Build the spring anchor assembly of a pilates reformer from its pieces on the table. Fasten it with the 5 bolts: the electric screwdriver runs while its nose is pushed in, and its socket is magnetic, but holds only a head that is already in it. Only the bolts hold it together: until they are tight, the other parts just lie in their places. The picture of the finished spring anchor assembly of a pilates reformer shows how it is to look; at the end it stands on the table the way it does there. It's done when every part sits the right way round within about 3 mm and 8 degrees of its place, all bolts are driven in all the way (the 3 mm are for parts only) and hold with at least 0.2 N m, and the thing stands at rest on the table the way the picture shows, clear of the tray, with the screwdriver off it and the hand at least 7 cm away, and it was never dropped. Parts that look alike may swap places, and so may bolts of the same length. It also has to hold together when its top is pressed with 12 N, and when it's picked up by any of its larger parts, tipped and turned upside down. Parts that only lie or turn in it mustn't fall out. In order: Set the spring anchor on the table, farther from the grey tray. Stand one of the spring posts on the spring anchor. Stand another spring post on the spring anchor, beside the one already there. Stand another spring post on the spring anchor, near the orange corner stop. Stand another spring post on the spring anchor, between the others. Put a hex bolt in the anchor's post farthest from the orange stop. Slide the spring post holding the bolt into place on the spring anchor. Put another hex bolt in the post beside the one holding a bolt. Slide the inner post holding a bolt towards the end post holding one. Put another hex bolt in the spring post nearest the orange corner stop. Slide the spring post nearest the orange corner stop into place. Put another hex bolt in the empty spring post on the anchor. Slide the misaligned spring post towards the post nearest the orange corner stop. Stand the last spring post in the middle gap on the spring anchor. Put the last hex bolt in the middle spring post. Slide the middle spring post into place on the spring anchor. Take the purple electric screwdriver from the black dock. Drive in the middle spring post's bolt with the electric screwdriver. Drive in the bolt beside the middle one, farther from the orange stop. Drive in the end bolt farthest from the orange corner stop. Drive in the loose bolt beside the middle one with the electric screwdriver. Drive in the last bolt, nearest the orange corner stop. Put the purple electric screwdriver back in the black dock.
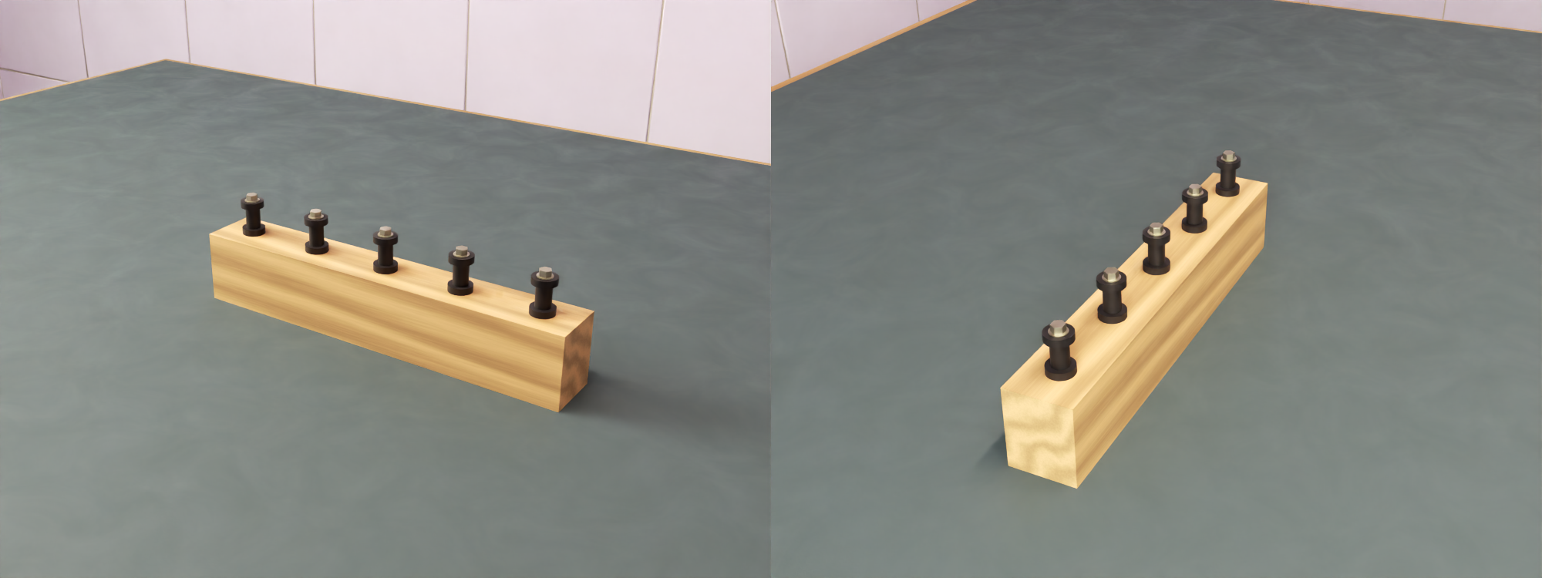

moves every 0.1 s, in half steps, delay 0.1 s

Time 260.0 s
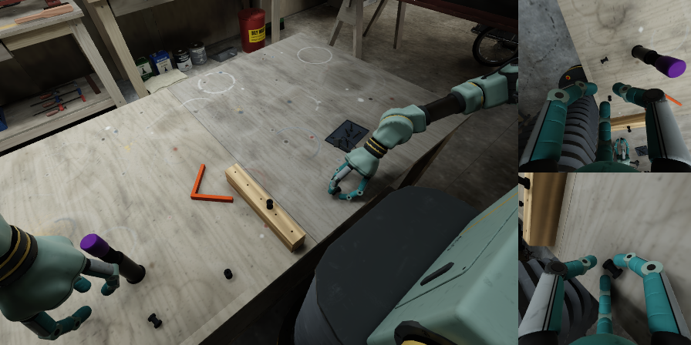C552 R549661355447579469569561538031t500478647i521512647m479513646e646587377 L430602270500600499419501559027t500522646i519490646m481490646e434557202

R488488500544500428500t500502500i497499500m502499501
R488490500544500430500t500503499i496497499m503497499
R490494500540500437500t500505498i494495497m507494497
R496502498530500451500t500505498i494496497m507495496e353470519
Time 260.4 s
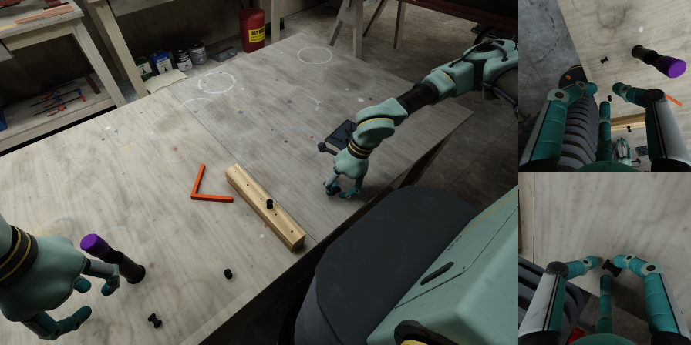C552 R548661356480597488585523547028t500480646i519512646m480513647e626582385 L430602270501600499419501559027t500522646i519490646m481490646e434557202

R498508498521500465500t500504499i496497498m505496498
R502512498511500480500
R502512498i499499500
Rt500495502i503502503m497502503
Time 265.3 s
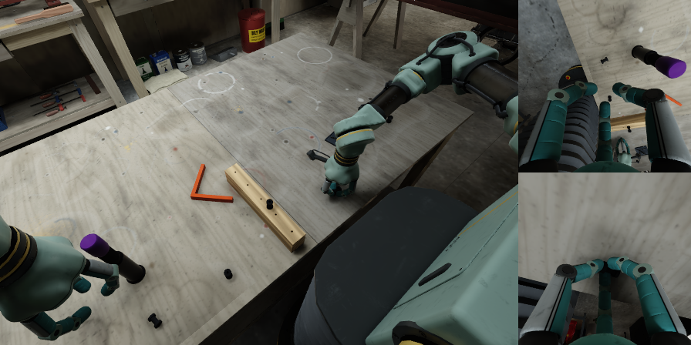C552 R548660355500600499588500548008t500490646i512506647m489507647e606577388 L430602270501600500419501559027t500522646i519490646m481490646e434558202

R492404488492498510500
R477408479483496523500t500503499
R463422469471494537500
R451444458462492551500
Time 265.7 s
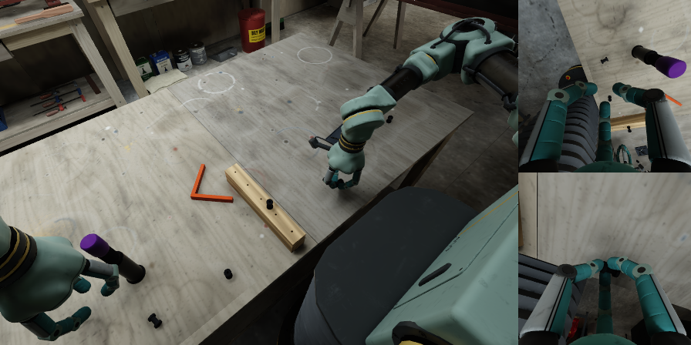C552 R546648353494600495587508549008t500490646i512506647m489507647e609572389 L430602270501600500419501559027t500522646i519490646m481490646e434558202

R440462448454490560500
R436470442450490568500
R432476442448492570500
R432478444448492572500
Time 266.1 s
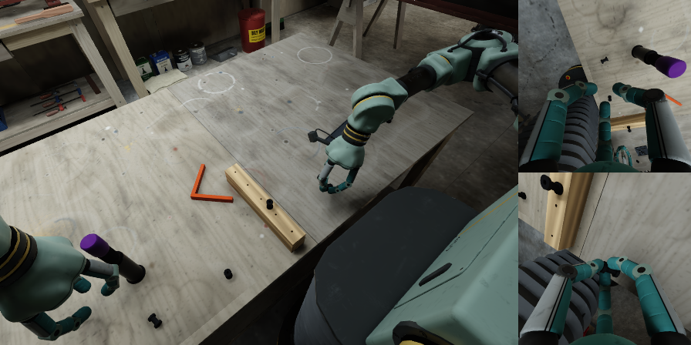C552 R536642345466590471576544548008t500490646i512506647m489507647e620577387 L430602270501600500419501559027t500522646i519490646m481490646e434558202

R432480444450494574500i492498496
R430482444451494576500
R428482442453496576500
R430486446456498570500i492497496
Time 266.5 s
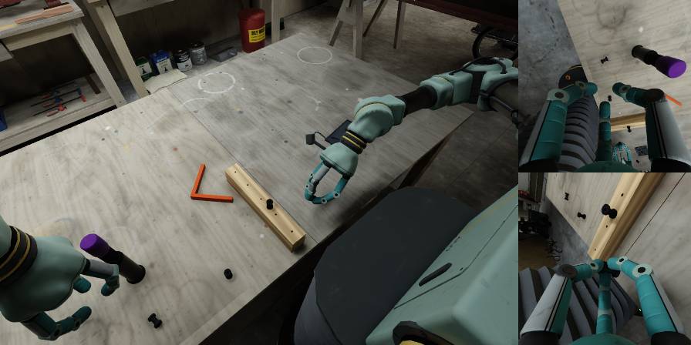C552 R524638336439561449551579534008t500490646i512506647m489507647e628590383 L430602270501600500419501559027t500522646i519490646m481490646e434558202

R434496452462500561500
R443508460470502547500
R451522466479502533500
R463528471
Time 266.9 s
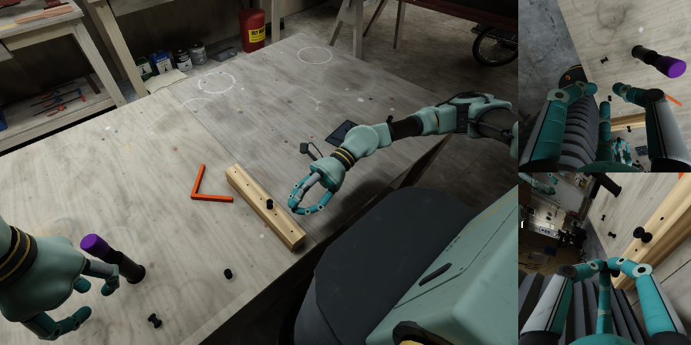C552 R514637328426529440523596517008t500490646i511506647m489507647e627609376 L430602270501600500419501559027t500522646i519490646m481490646e434558202

R475526479
R485520484
hold
Rt500502499
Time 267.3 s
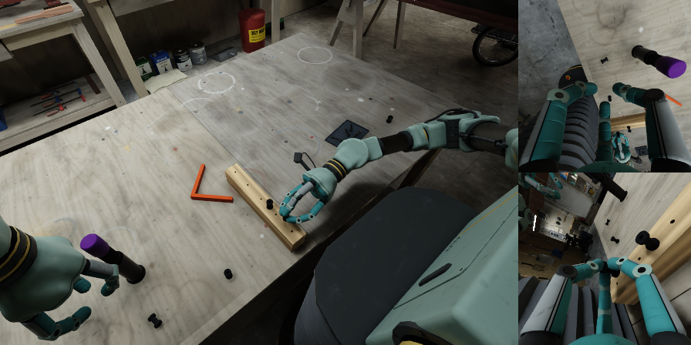C552 R509641325424523439518597514008t500490646i511506647m489507647e624618371 L430602270501600500419501559027t500522646i519490646m481490646e434558202

hold
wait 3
Ri491498496
hold
hold
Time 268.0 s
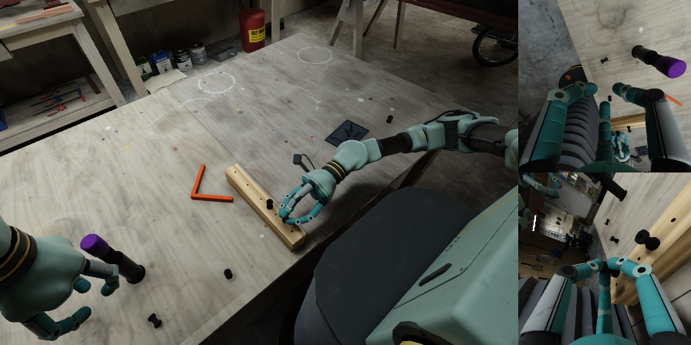C552 R509641325424523439518597514008t500490646i511506647m489507647e623619371 L430602270501600500419501559027t500522646i519490646m481490646e434558202

hold
Ri492497496
Rm506498498
hold
hold
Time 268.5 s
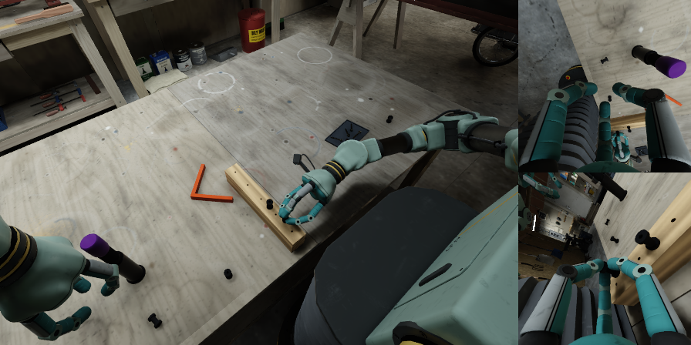C552 R509641325424523439518597514008t500490646i511507647m488507647e623619371 L430602270501600500419501559027t500522646i519490646m481490646e434558202

Rm507498497
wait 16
Rm508498497
hold
hold
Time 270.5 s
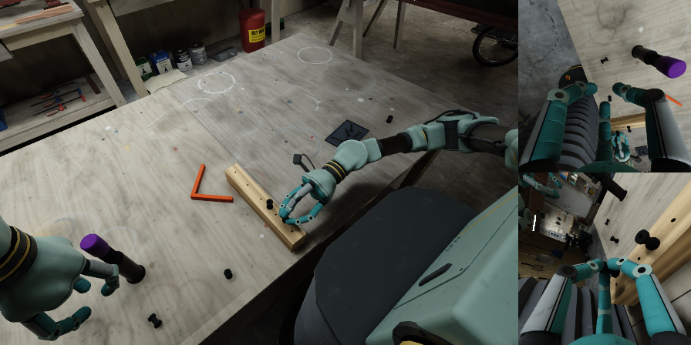C552 R509641325424523439518597514008t500490646i511507647m488507647e623619371 L430602270501600500419501559027t500522646i519490646m481490646e434558202

hold
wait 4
R502500498
R502504498m508498496
R500510496
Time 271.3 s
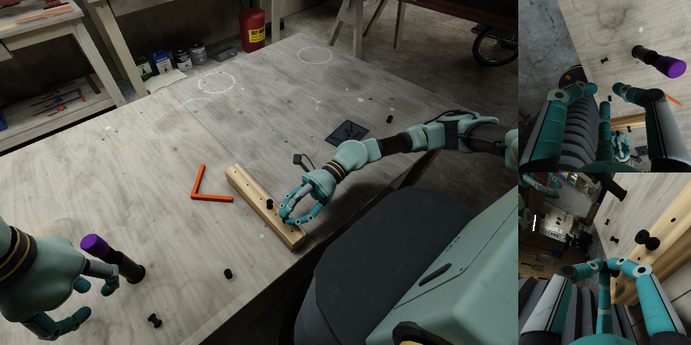C552 R509641325424523439518597514008t500490646i511507647m488507647e623619371 L430602270501600500419501559027t500522646i519490646m481490646e434558202

R498516496
R498520494500500502500
R498518496
R500514498
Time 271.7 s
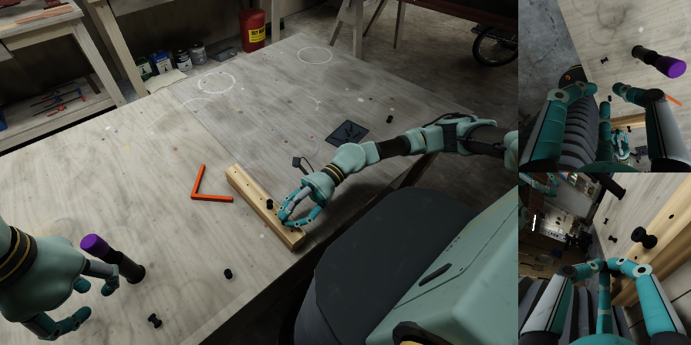C552 R509644324424522439517597514008t500490646i511506647m489507647e623620370 L430602270501600500419501559027t500522646i519490646m481490646e434558202

R500508500
hold
hold
hold
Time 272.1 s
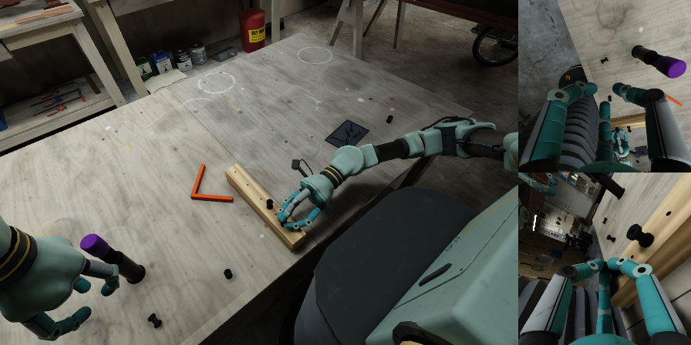C552 R508646324424522439517598514008t500490646i511506647m489507647e622622369 L430602270501600500419501559027t500522646i519490646m481490646e434558202

hold
Rt500501499
hold
hold
Rt500502499
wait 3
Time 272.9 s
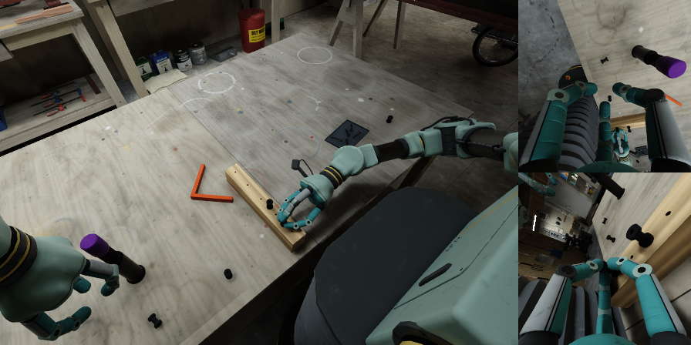C552 R508646324424522439517598514008t500490646i511506647m489507647e622622369 L430602270501600500419501559027t500522646i519490646m481490646e434558202

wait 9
Rt500501499i496499498m504499498
Rt500501500i499500500m501500500
Rt500498500i501501500m499501500
Rt500497500i502501500m498501500
Rt500495500i503502500m497502500
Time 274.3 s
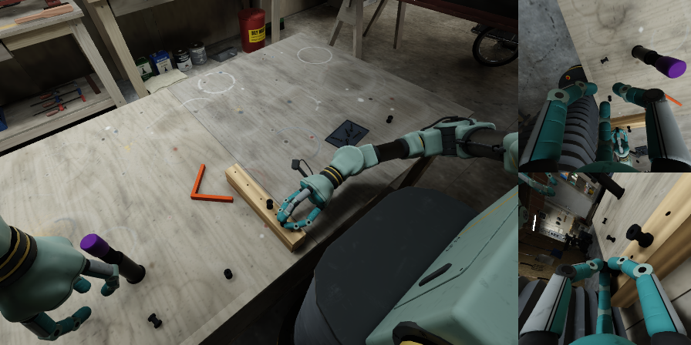C552 R508646324424522439517598514011t500489646i513507647m487507647e622622369 L430602270501600500419501559027t500522646i519490646m481490646e434558202

Rt500494500i504503499m496503499
Ri503502500m497502500
hold
Rt500498500
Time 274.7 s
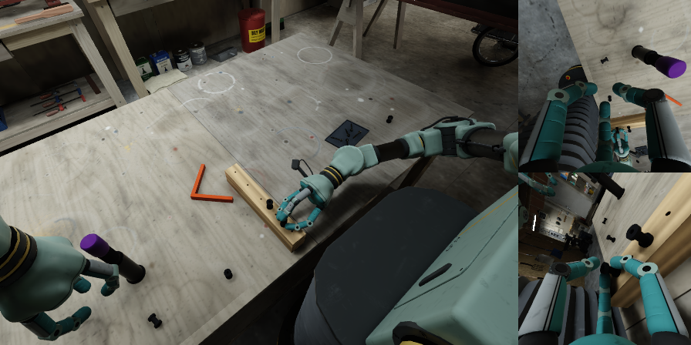C552 R508646324424522439517598514022t500482646i516509647m484510647e622622369 L430602270501600500419501559027t500522646i519490646m481490646e434558202

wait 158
R506496502
R510496506
R522490513
R535482523t500499501i501500500m499500500
